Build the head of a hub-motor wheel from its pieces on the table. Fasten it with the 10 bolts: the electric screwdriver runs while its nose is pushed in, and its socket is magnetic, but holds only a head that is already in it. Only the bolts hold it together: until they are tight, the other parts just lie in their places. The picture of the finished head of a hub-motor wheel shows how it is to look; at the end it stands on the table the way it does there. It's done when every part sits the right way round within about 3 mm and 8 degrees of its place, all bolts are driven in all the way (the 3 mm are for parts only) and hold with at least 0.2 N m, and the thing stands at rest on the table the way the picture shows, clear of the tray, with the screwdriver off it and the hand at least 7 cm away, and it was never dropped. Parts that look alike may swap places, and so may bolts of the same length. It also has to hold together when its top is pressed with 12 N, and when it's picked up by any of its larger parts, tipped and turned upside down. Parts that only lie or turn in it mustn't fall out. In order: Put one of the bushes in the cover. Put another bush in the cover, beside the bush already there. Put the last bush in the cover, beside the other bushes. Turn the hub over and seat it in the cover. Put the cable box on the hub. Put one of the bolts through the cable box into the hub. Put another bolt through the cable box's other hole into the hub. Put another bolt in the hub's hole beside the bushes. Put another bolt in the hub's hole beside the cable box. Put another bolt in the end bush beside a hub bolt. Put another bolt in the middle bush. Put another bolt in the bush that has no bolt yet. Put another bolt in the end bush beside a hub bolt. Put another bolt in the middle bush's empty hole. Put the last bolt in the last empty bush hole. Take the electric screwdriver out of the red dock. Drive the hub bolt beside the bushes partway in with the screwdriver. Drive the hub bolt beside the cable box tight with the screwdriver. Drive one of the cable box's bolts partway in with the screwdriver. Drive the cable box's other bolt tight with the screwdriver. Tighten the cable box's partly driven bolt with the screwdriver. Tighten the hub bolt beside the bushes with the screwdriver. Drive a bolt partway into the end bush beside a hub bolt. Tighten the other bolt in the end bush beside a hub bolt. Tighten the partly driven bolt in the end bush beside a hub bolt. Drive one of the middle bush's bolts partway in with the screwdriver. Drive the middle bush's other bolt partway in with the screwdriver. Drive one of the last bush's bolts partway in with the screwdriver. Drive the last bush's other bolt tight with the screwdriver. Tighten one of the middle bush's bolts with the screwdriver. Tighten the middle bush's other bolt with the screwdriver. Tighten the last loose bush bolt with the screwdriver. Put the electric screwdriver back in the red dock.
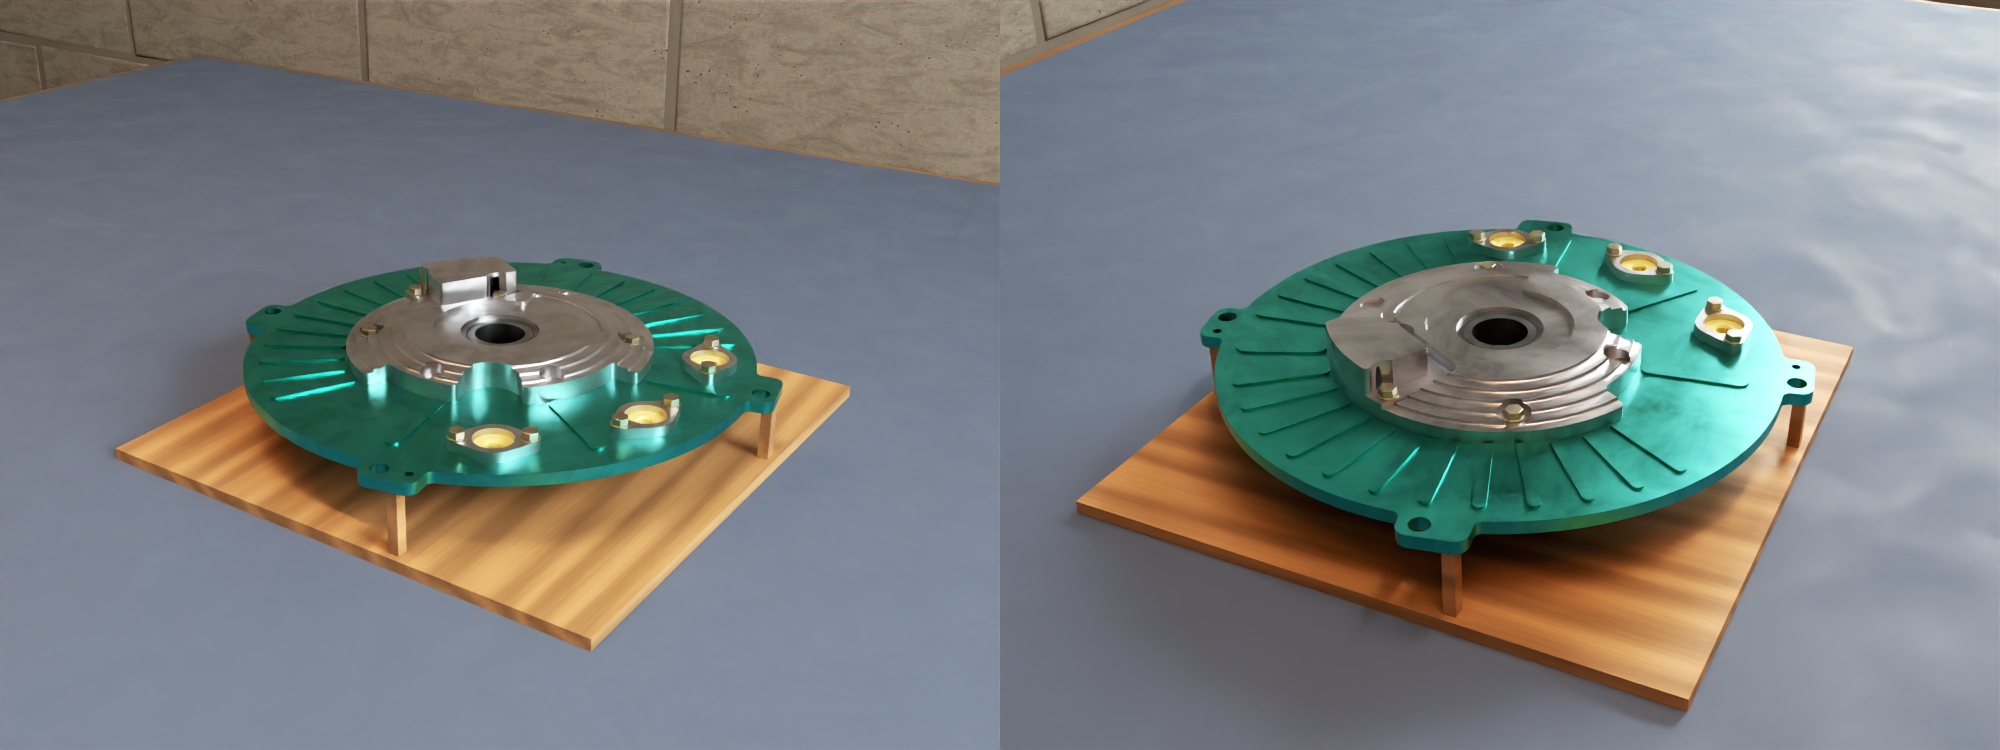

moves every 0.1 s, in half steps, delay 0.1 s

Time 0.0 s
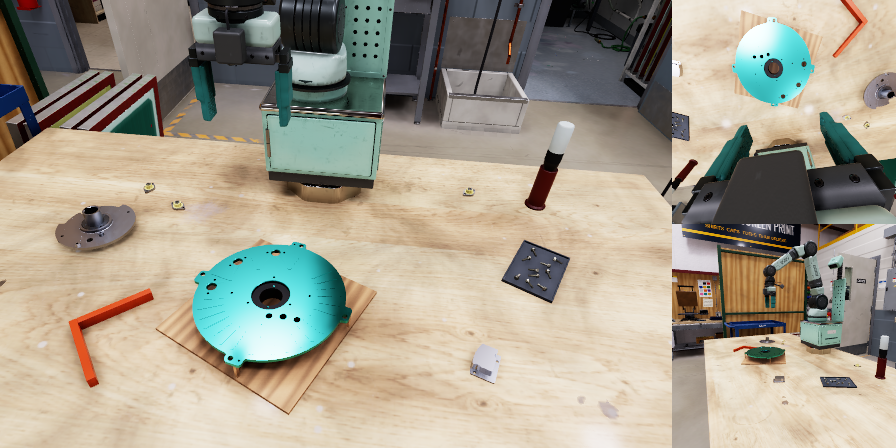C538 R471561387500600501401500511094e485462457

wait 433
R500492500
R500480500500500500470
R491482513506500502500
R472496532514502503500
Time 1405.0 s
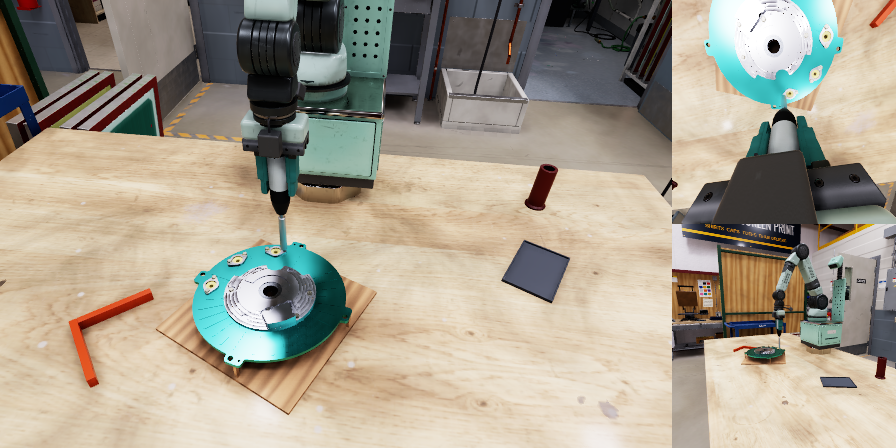C538 R479599400501600500401501513035e484469439

hold
hold
hold
hold
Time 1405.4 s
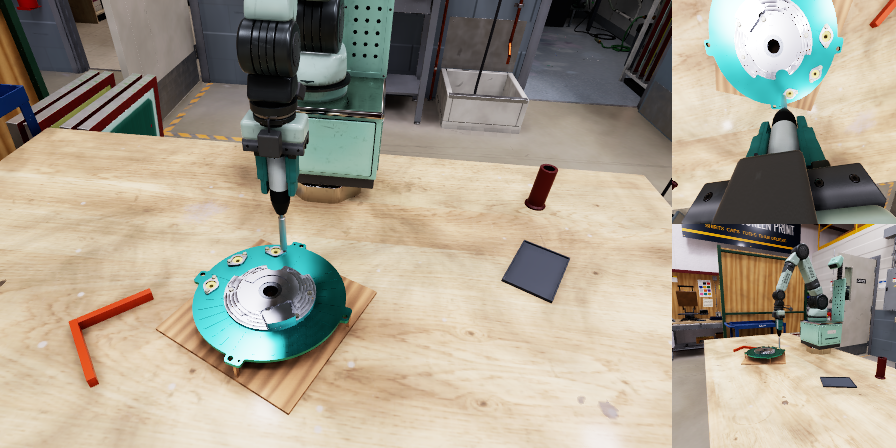C538 R479599400501600500401501513035e484469439

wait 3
R500504502
R500506502
R500508502
hold
R500506502
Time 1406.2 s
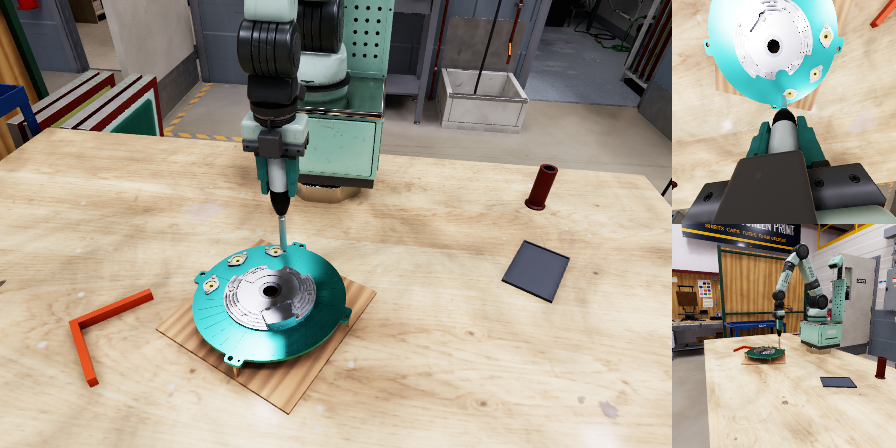C538 R479600400501600501401501513035e484469439

R500508502
hold
hold
R500508502
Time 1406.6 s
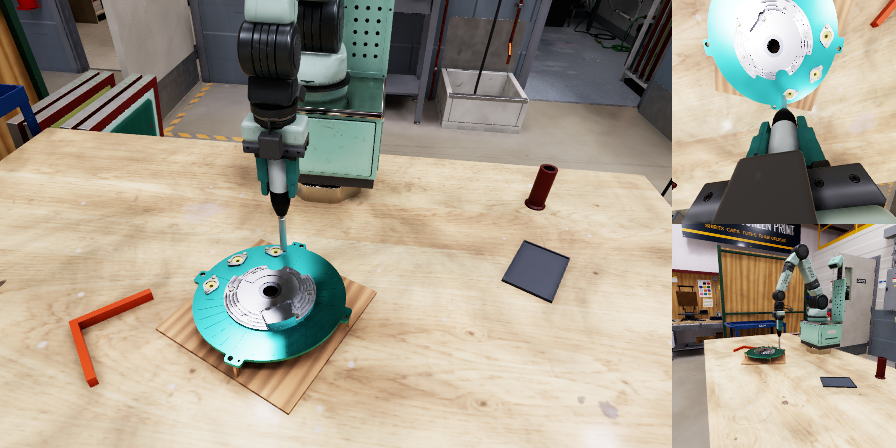C538 R479600400501600501401500513035e484469439

hold
hold
hold
R500508502
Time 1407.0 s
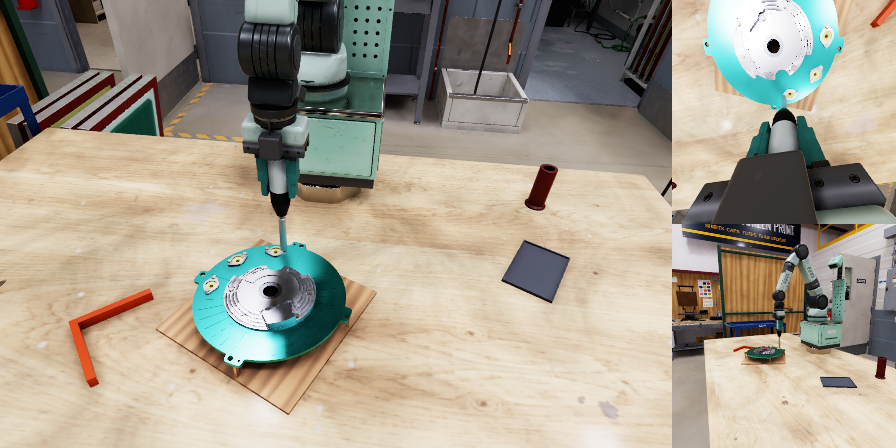C538 R479600400501600501401500513035e484470438

hold
R500508502
hold
R500508502
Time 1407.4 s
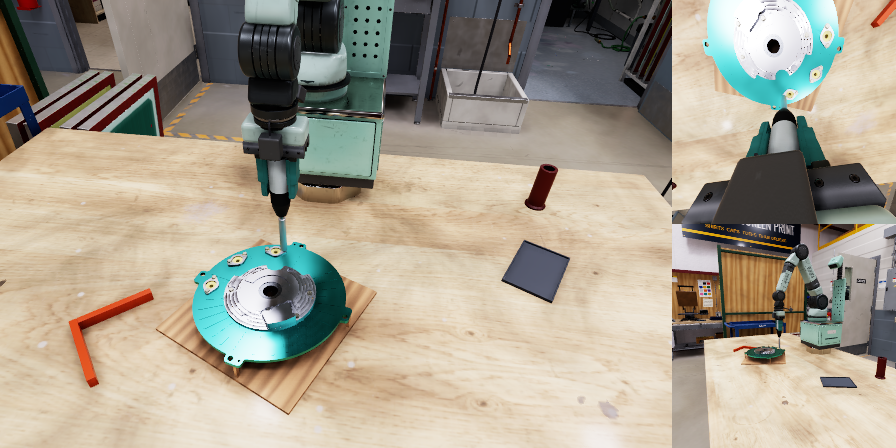C538 R479601400501600501401500513035e484470438

hold
R500510502
hold
R500508504
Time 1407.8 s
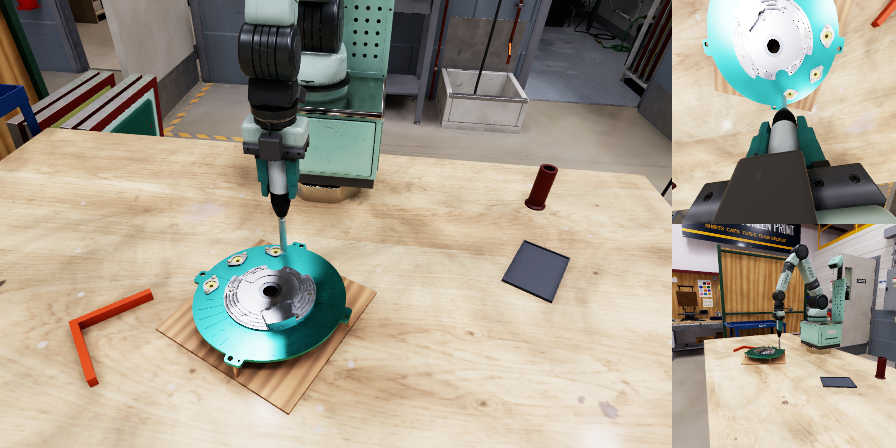C538 R479601400501600501401500513035e484470438

hold
R500508502
hold
R500508502
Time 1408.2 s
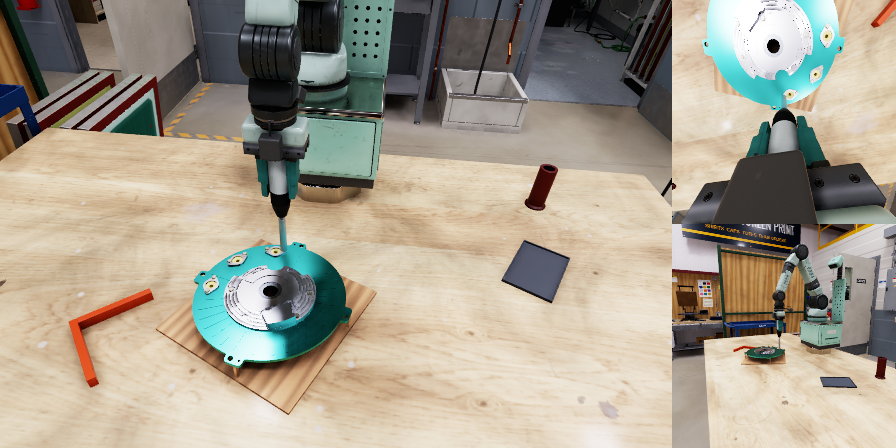C538 R479601400500600501401500513035e484470438

hold
hold
R500508502
hold
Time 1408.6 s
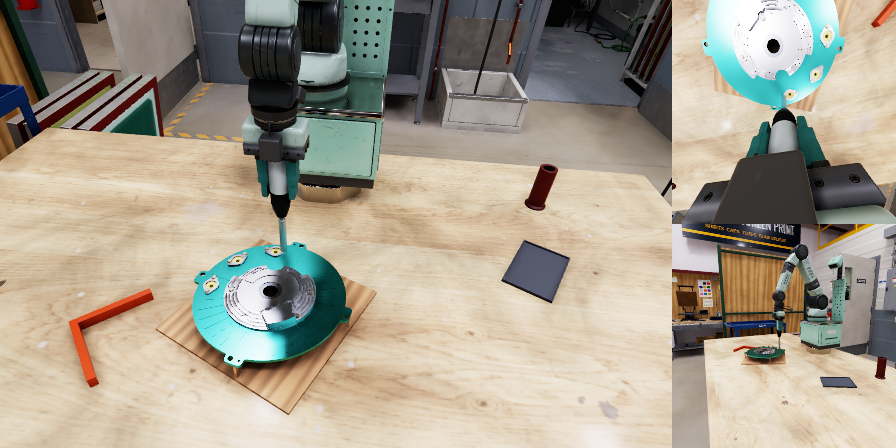C538 R479601400500600501401500513035e484470438

R500508502
hold
hold
hold
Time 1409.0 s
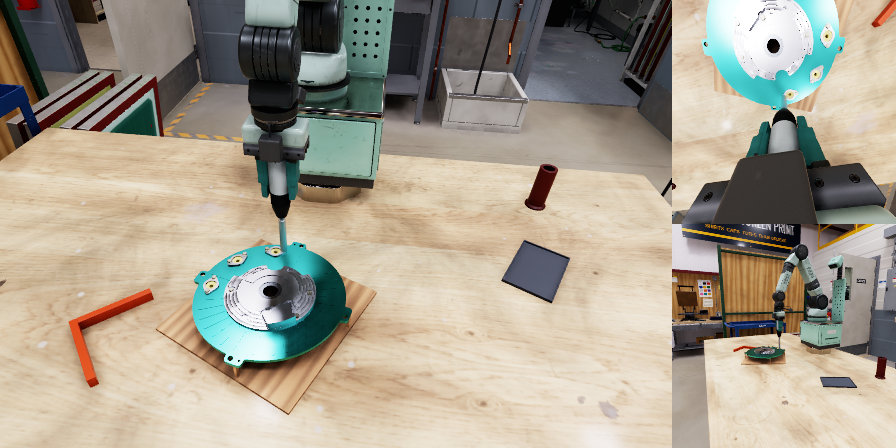C538 R479601400500600501401500513035e484470438

hold
hold
hold
hold
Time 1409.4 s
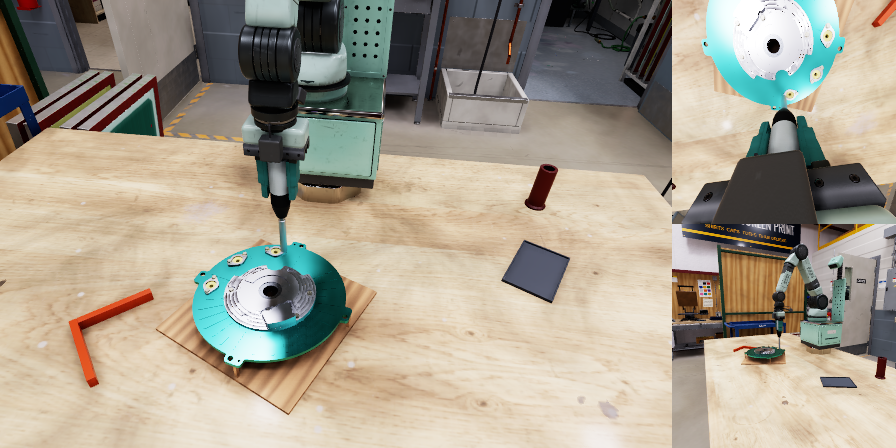C538 R479601400500600501401500513035e484470437

hold
hold
R500508502
hold
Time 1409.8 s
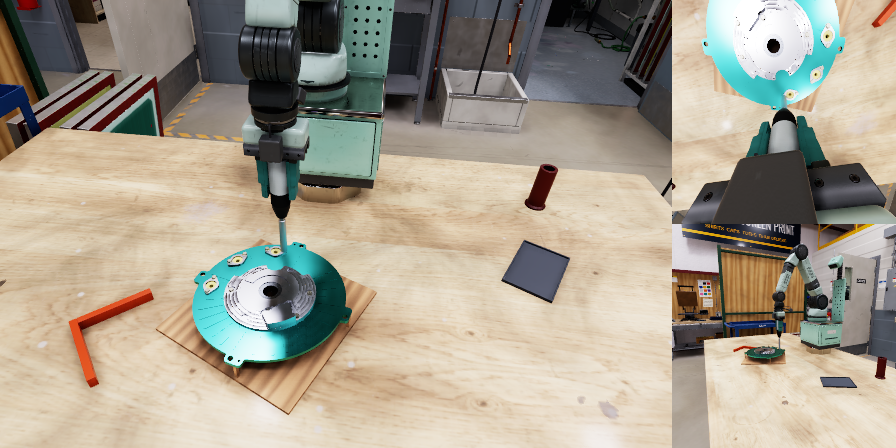C538 R479601400500600501401500513035e484470437

hold
hold
R500510504
hold
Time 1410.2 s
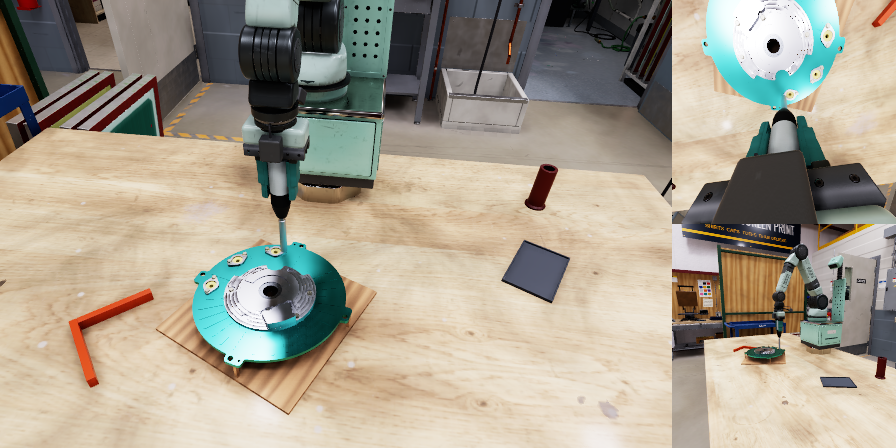C538 R479601400500600501401500513035e484470437

R500508502
hold
hold
hold
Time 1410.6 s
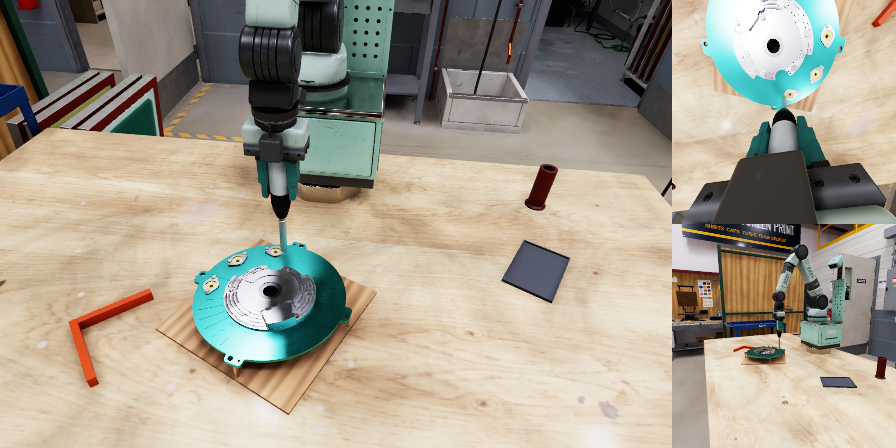C538 R479601400500600501401500513035e484470437

hold
hold
hold
hold
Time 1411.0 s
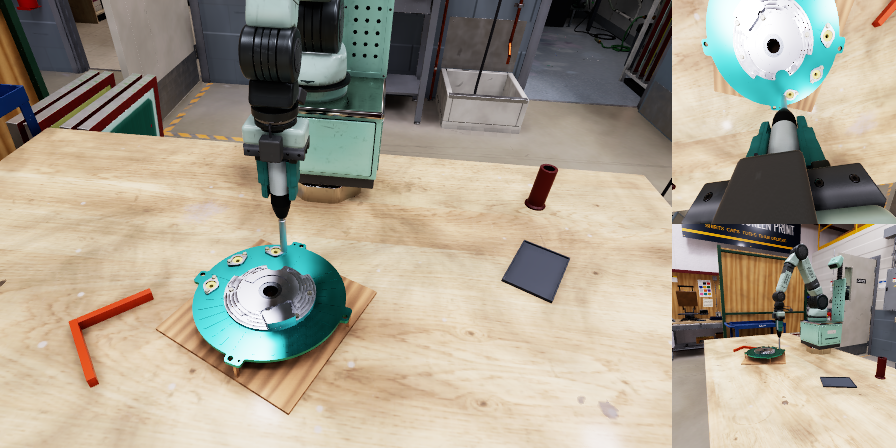C538 R479601400500600501401500513035e484470437

hold
hold
hold
hold
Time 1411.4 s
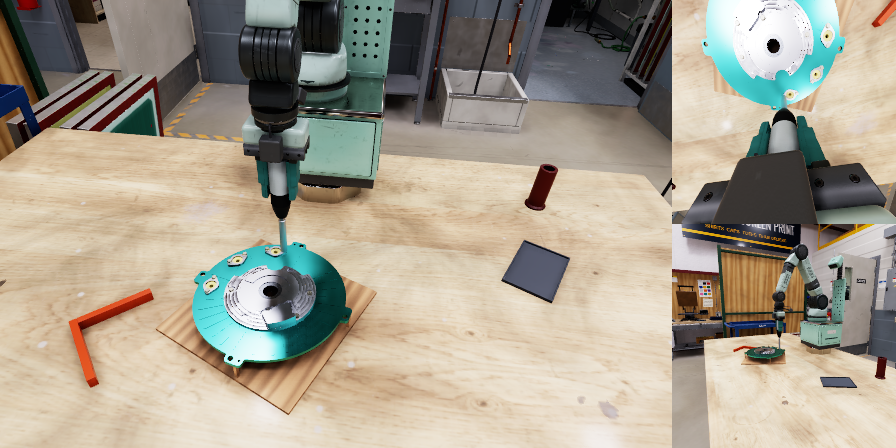C538 R479601400500600501401500513035e484470437

hold
hold
hold
hold
